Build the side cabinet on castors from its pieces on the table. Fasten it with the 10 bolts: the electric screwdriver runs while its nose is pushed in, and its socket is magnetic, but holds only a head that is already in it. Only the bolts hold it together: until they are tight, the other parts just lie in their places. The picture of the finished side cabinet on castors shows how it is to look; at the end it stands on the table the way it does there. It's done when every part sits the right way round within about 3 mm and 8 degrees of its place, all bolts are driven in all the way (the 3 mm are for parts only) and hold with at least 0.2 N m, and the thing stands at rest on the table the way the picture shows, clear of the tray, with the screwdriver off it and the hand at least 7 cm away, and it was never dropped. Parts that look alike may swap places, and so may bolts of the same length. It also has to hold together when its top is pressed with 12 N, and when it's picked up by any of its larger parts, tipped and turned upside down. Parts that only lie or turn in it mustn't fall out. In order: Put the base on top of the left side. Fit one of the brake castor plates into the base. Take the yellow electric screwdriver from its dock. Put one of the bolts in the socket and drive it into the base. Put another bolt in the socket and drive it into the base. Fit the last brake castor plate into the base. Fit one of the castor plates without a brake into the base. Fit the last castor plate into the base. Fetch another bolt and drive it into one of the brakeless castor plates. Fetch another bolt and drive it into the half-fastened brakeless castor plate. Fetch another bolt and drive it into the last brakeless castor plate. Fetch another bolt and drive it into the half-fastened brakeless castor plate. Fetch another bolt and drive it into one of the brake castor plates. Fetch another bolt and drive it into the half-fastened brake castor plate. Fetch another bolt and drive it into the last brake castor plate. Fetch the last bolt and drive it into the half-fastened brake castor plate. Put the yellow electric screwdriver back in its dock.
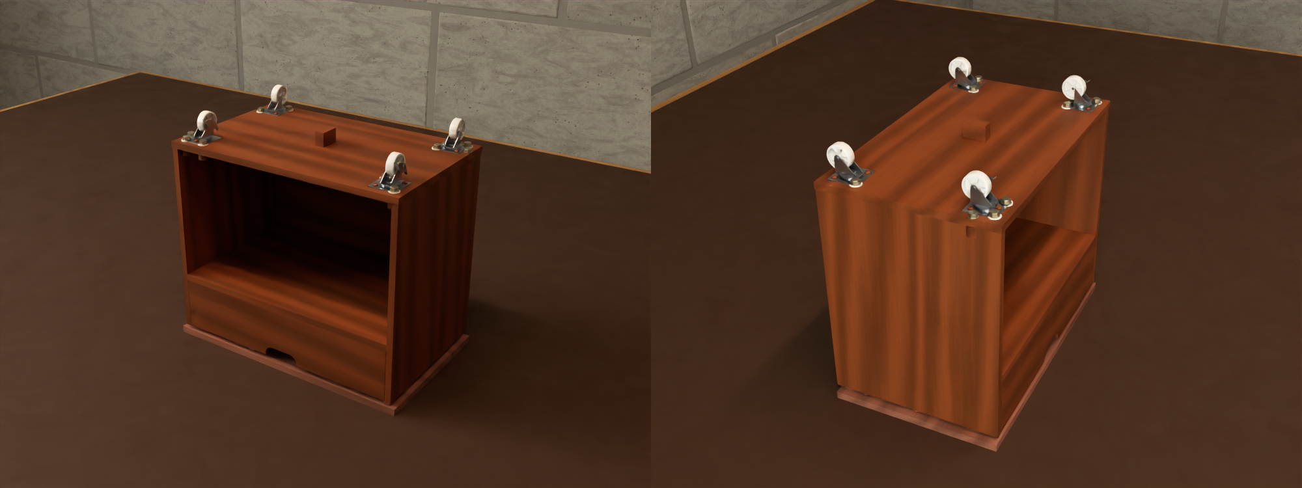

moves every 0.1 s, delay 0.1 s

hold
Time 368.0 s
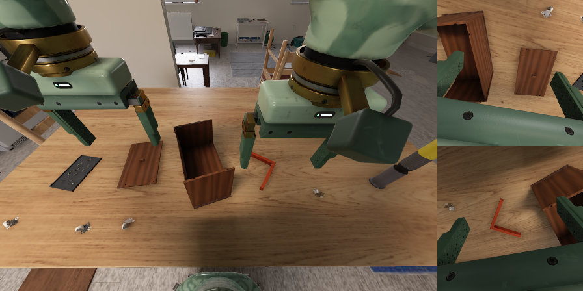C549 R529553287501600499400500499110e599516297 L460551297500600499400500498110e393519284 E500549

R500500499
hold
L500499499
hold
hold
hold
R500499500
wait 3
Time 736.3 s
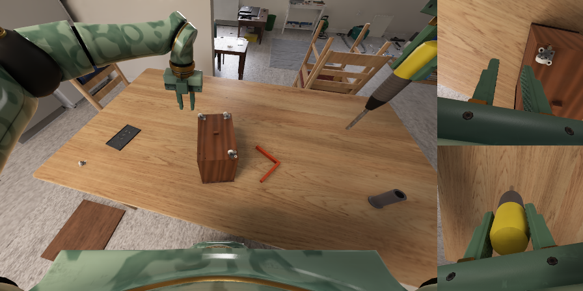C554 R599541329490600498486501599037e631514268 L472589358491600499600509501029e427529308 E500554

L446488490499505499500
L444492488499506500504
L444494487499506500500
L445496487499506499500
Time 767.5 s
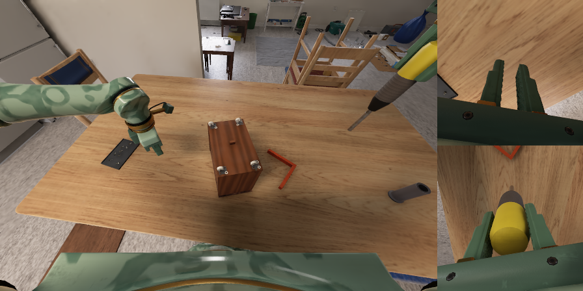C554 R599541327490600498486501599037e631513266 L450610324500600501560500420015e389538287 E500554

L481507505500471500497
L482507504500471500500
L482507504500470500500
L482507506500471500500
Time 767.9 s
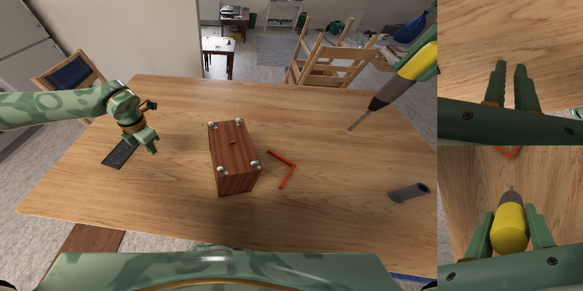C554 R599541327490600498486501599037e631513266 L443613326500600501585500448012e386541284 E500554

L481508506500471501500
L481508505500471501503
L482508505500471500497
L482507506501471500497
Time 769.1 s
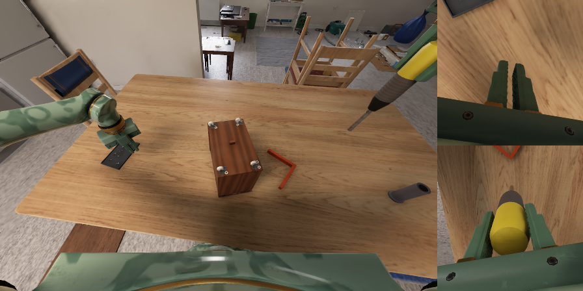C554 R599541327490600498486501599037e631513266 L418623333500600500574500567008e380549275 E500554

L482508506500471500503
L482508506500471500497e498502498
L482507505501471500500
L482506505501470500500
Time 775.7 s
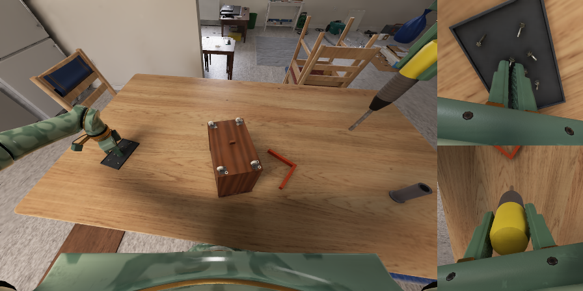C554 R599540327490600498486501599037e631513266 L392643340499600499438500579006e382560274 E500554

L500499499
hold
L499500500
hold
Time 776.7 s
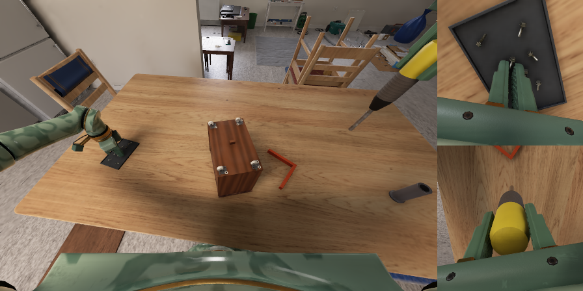C554 R599540327490600498486501599037e631513266 L391643340499600499438500579005e382560274 E500554

hold
hold
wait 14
R498498499 L500498499
R493499500 L500493499
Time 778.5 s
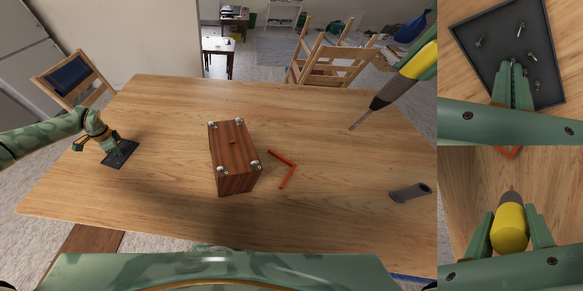C554 R599540327490600498486501599037e631513266 L391643340499600499438500579002e382560274 E500554

R485499500 L503486500500502499500
R474500499 L508480499501507497500
R463499498 L515478497502513495500
R455499498 L522482495503520492500
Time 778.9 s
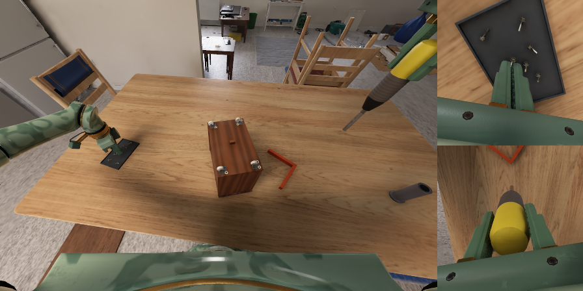C554 R592540327491600498486501599037e629513269 L394637340502600500444501583002e380557272 E500554

R450498499 L527487494504525490500
R447500500 L528490494504527489500
R446502500 L529489495505528489500
R445502500 L529488494506527489500
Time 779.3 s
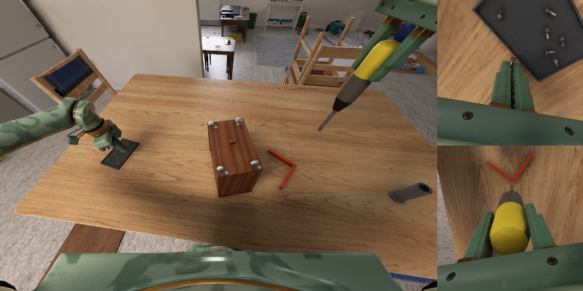C554 R574540327491600498486501599037e624511276 L403632339514599503471501596002e378556270 E500554

R445501499 L528487494507527489500
R446500497 L528488494508526489500
R446501496 L529489495509526489500
R447501496 L529489496511526489500
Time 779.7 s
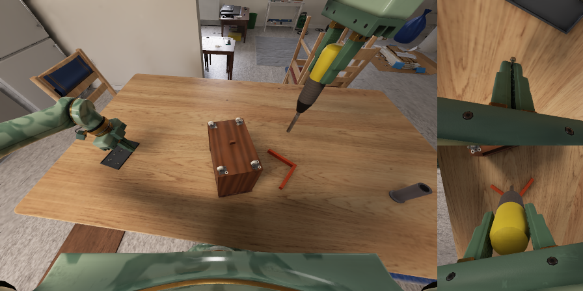C554 R549542326491600498486501599037e610510290 L417627337532595504514491599002e377556268 E500554

R447501497 L529488496512525489500
R447500498 L530488496513525490500
R448500498 L530488496513524490500
R454499497 L530488495514524490500
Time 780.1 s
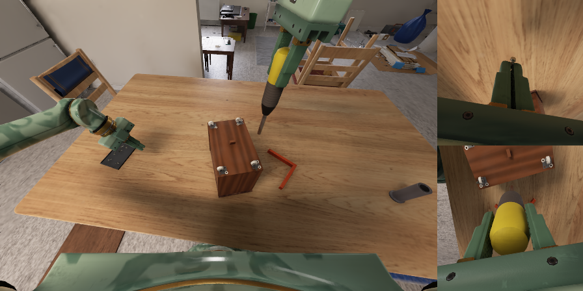C554 R529543325491600497486502599037e598509297 L428623336545589505542473587002e377557267 E500554

R462499497 L530487495516523489500
R473499498 L530487494517522489500
R484500500 L530487494517522490500
R493499500 L529487494518521490500
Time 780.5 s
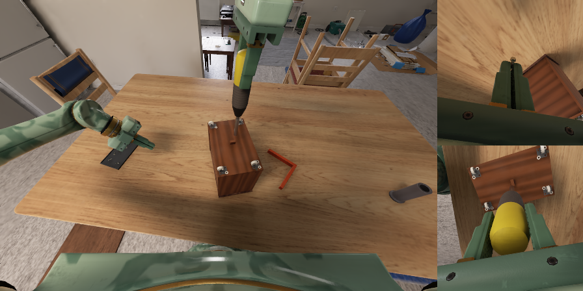C554 R513543324491600497486501599037e585508302 L441618335560580507562449560002e377559266 E500554

L529487495519520490500
R500498499 L528487495520519490500
R500498499500499500500 L528488494521519490500
L527488494521518490500
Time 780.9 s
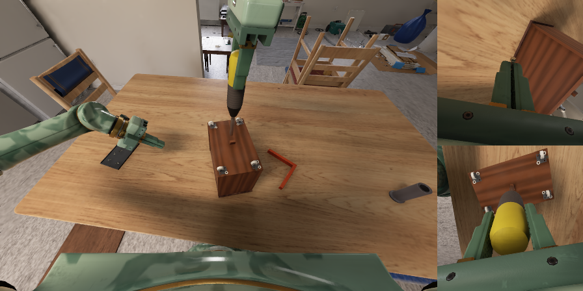C554 R511543324490600497486501599037e583508303 L453612333572569507566429524002e378561266 E500554

L527487494522517490500
L527487494523516490500
L527487494524515490500
L528487495524514490500e506511501
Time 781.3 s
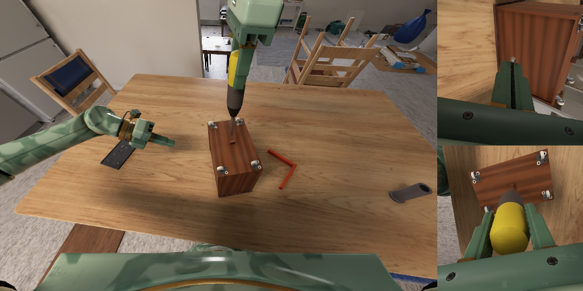C554 R511543324490600497486501599037e583508303 L466607330583554508555419478002e380567266 E500554

L528487495524513490500
L528488493525512490500
L528488492526511490500
L528488494527510490500
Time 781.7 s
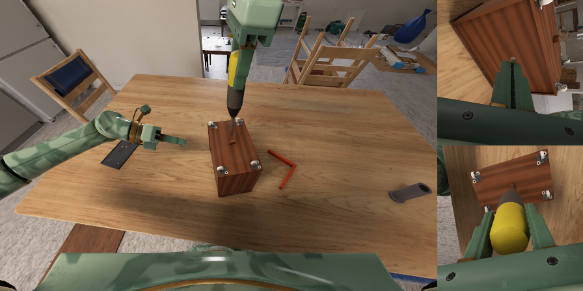C554 R511544324490600497486501599037e583508303 L476602329591541509539426446002e382571267 E500554

L528487495527509490500
L527487495527508491500
L527486495527507491500
L526487495527506490500
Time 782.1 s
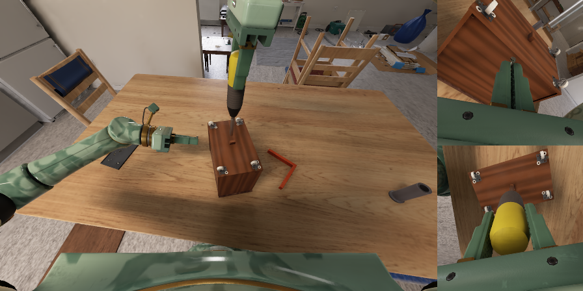C554 R511544324490600497486501599037e583508303 L489596326597524509519453414002e389581267 E500554

L526489495527505490500
L526489495527504490500
L526491495525503491500
L527499496518502494500
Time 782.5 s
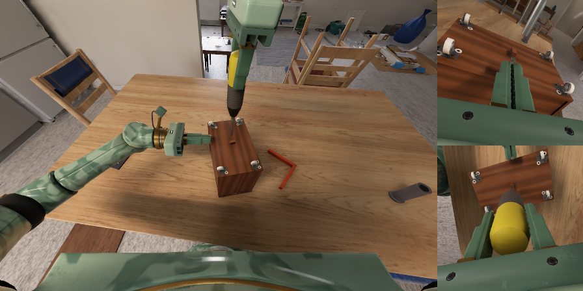C554 R511544324490600497486501599037e583508303 L499592325599509508509483402002e395589267 E500554

L526506498510502497500
L521508499
L514506499
hold
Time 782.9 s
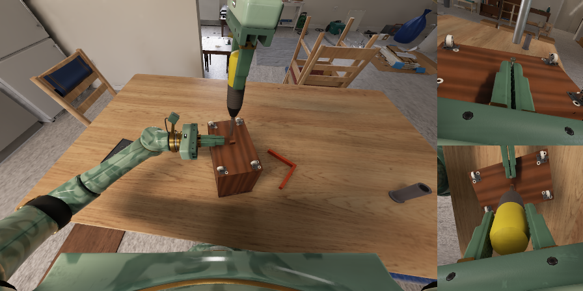C554 R511544324490600497486501599037e583508303 L509593324600502506506501400002e405596268 E500554

hold
L500500500
hold
hold
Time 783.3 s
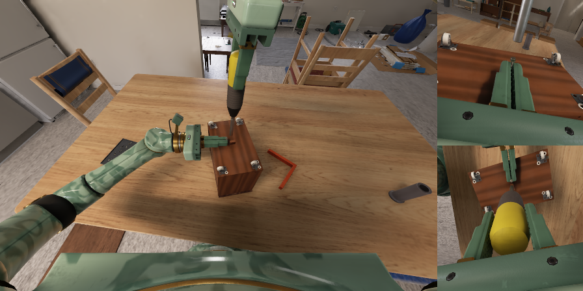C554 R511544324490600497486501599037e583508303 L510594324600502506506500400002e405596269 E500554

hold
L499501499
L499502499
L500503500
L501503500
L500499499
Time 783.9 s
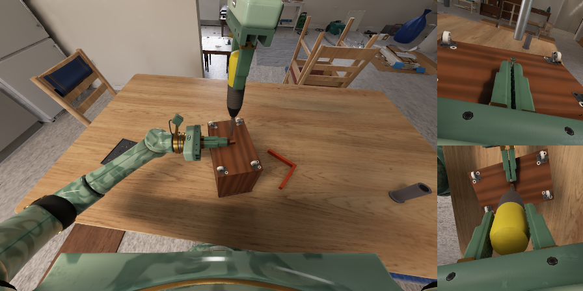C554 R511544324490600497486501599037e583508303 L510595324600502506506501400002e405596269 E500554

hold
hold
hold
hold
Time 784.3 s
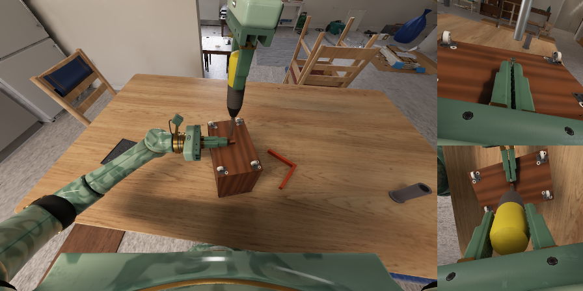C554 R511544324490600497486501599037e583508303 L510594324600502506506500400002e405596268 E500554

hold
L500500500
hold
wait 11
R499499499
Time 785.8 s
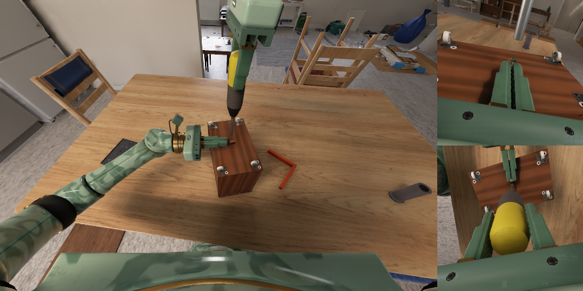C554 R511544324490600497486501599037e583508303 L510594324600502506506500400002e405596268 E500554

R496502499
R493506499
R493508499
R495507499
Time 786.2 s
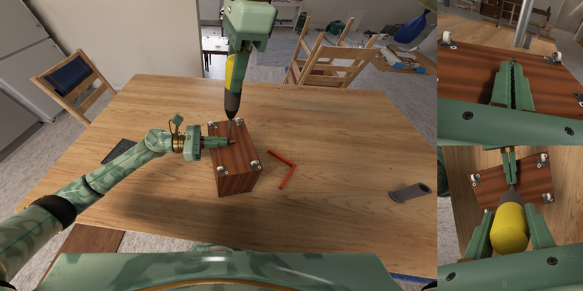C554 R509546324491600497486501599037e582510304 L510594324600502506506500400002e405596268 E500554

R497504499
R499501499
R500501499 L500499499
R500501499
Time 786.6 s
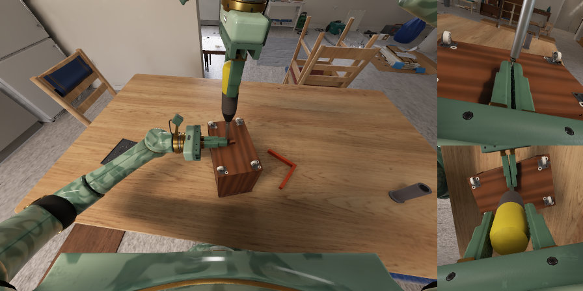C554 R508548324490600497486501599037e581511304 L510594324600502506506500400002e405596268 E500554

R500502499
R500503499
R500504499
R500504499 L500499500500500499500
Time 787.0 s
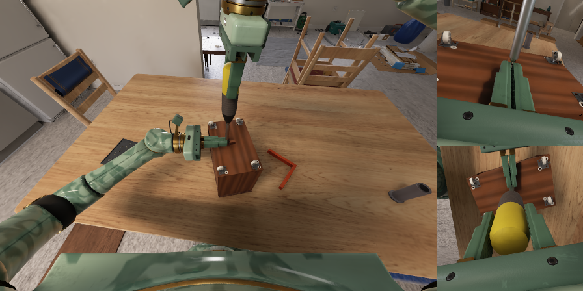C554 R508549324490600498486501599037e582511305 L510595324600503506506501400002e405596269 E500554

R500504499
R501504499
R501504499
hold
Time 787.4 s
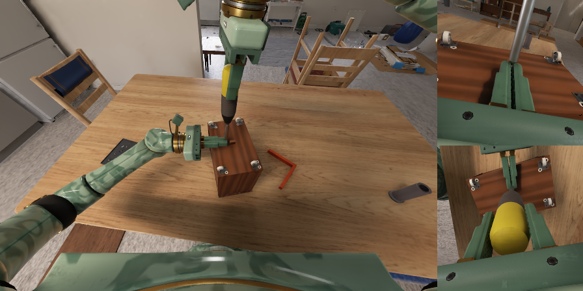C554 R508550324489599498486501599037e582512305 L510595324600502506506500400002e405596269 E500554

hold
R501502499
R501501499
R501499499
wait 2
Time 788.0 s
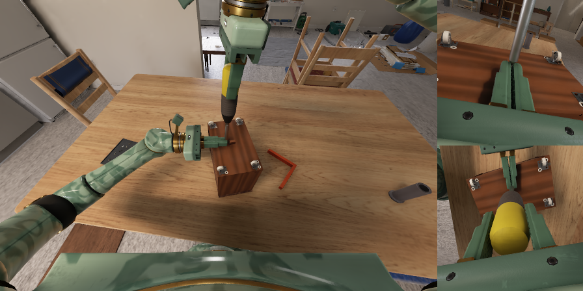C554 R508549324489599498486501599037e582512305 L510595324600503506506500400002e405596269 E500554

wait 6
R501499499
R500496499
R500496499
L500499499
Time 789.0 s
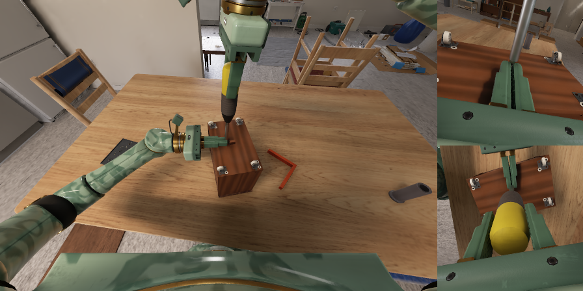C554 R508548324490599497486501599037e582511305 L510594324600502506506500400002e405596268 E500554

R500498499
R500500500
R500501500
R500502499
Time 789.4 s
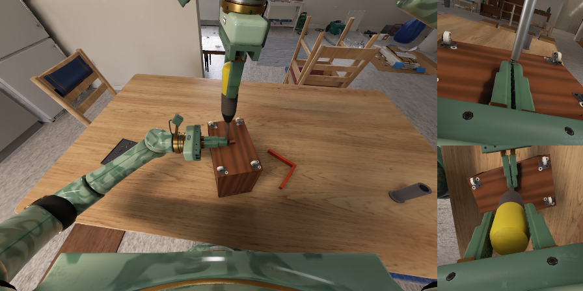C554 R508549324491600497486502599037e581511305 L510594324600502506506500400002e405596268 E500554

R500503499
R500504499
R500504500
R500504500
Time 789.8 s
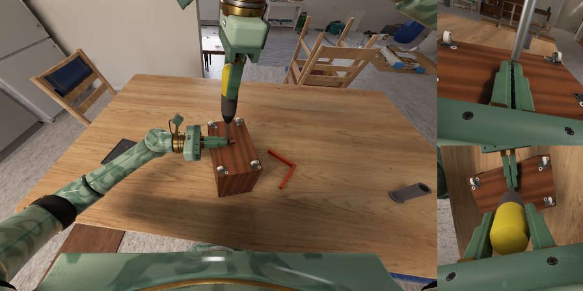C554 R508549324491600497486501599037e581511305 L510595324600502506506501400002e405596269 E500554

hold
hold
hold
hold
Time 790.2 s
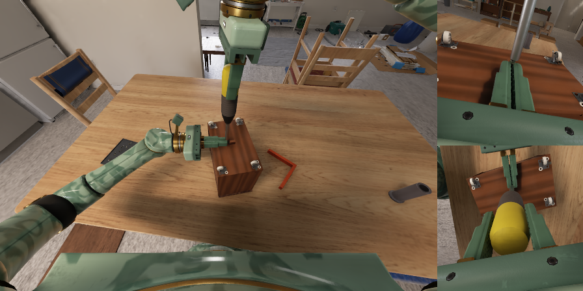C554 R508549324490600497486501599037e581511305 L510595324600503506506501400002e405596269 E500554

R500501500
R500499500
R500499500
hold
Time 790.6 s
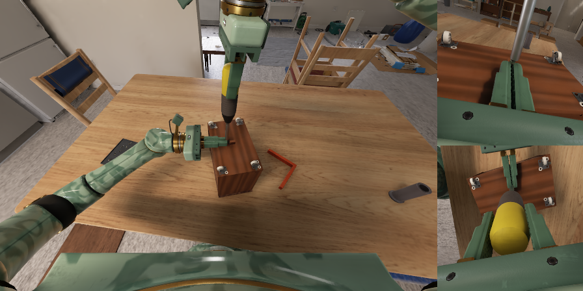C554 R508549324490599497486502599037e581511305 L510595324600503506506501400002e405596269 E500554

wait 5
R500500499
R499498499
R499496499
R499496500
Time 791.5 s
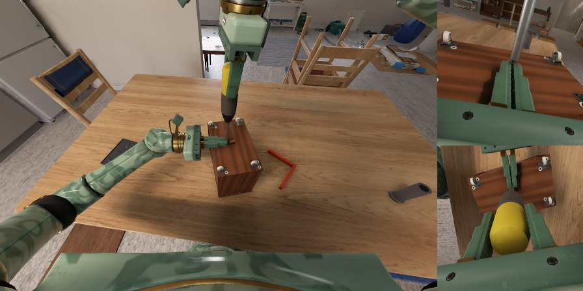C554 R508549324491600497486502599037e581511305 L510594324600502506506500400002e405596268 E500554

R500497500
R500499500
R500501500
R500501499
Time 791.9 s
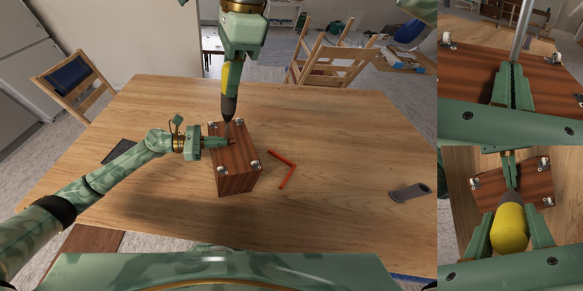C554 R508548324490600497486501599037e581511305 L510594324600502506506500400002e405596268 E500554

R501502498
R501502498
R501502499
R500504499
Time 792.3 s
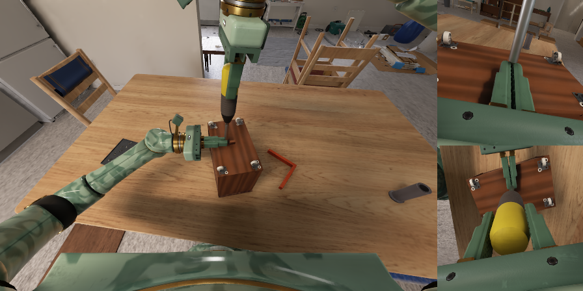C554 R508549324490599498486501599037e582511305 L510595324600502506506501400002e405596268 E500554

R500505499
R500504499
hold
hold
hold
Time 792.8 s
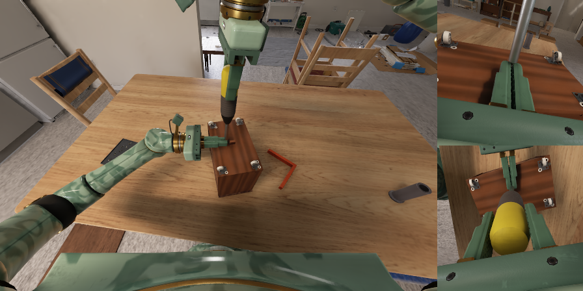C554 R508550324490599498486501599037e581512305 L510595324600503506506501400002e405596269 E500554

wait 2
R500501500
R500498500
hold
R500500499
hold
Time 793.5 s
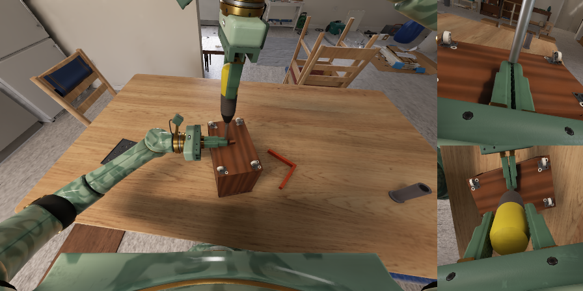C554 R508549324490599497486501599037e581511305 L510595324600503506506501400002e405596269 E500554

hold
hold
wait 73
R500499499
R499495499
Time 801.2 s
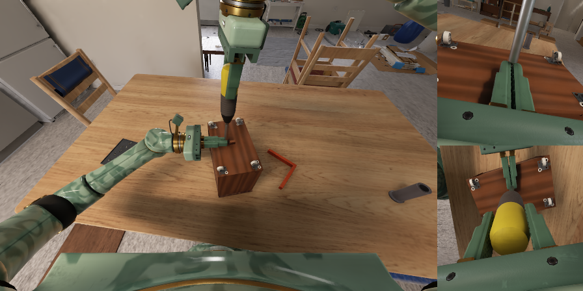C554 R508549324490599497486501599037e581511305 L510595324600502506506501400002e405596269 E500554

R501492499
R505487499
R509486499
R510488500
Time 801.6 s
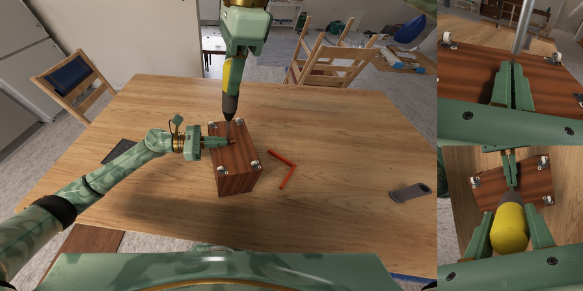C554 R509546324490600497486501599037e581510304 L510594324600502506506500400002e405596268 E500554

R508492500
hold
hold
hold
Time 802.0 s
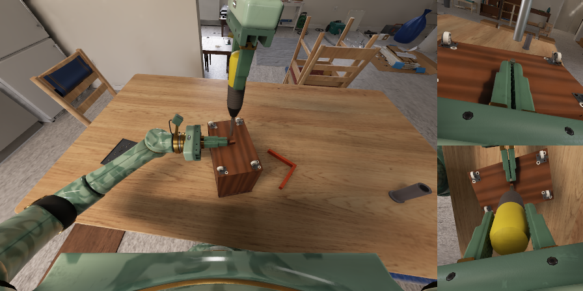C554 R512544324490600497486501599037e584508303 L510594324600502506506500400002e405596268 E500554

hold
R500498499
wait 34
R498498499500500499500
R495499499500500498500
R491501499500500496500
R487502499501501494500
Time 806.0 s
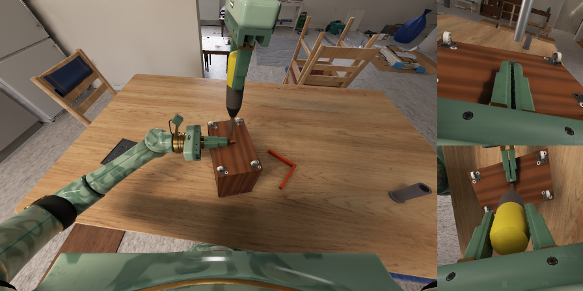C554 R510544324492600497486502599037e582507303 L510594324600502506506500400002e405596268 E500554

R485502498501501494500
R484501497501500494500
R486503498500499494500
R491504499500500496500
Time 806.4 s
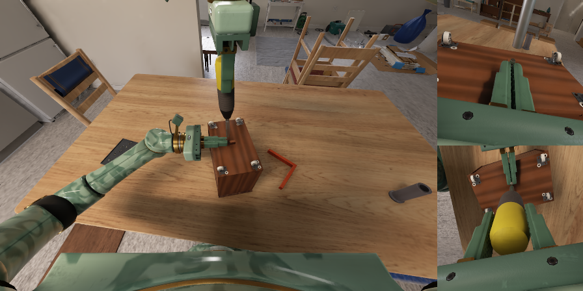C554 R505546324500600498486502599037e573505303 L510594324600502506506500400002e405596268 E500554

R496504499
hold
hold
hold
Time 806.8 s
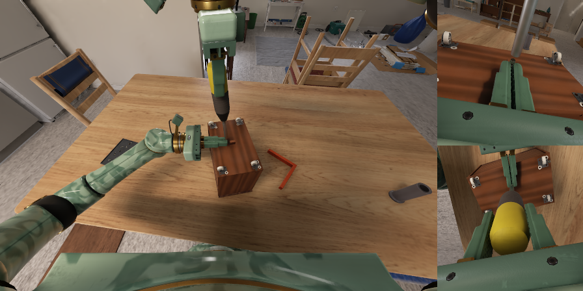C554 R502548324504600498487503599037e569505304 L510594324600502506506500400002e405596268 E500554

R500498499500500499500
hold
hold
hold
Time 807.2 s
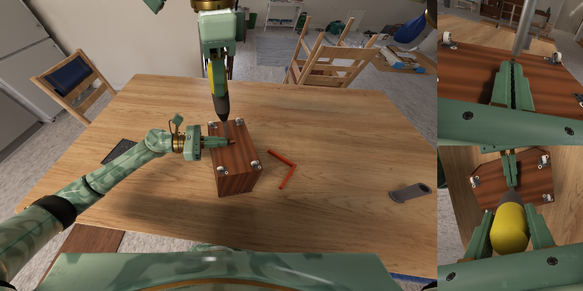C554 R502548324505600498487503599037e569504303 L510594324600502506506500400002e405596268 E500554

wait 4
R499499499
R498500500
R498501500
R499501500
R500501500
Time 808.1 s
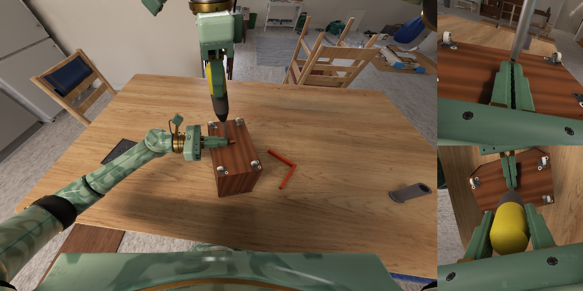C554 R502548324505600498487503599037e568505304 L510594324600502506506500400002e405596268 E500554

R501501499
R501501499
R500500499
R500500499
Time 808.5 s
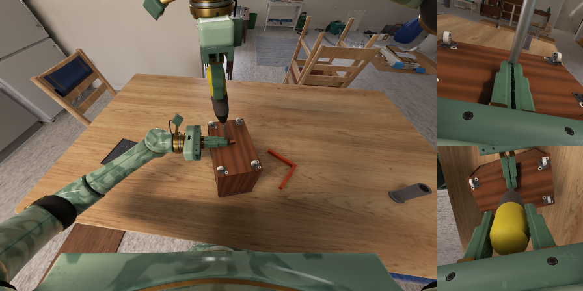C554 R502550324504600498487503599037e569506304 L510594324600502506506500400002e405596268 E500554

R500501499
R501501499
R501502499
hold
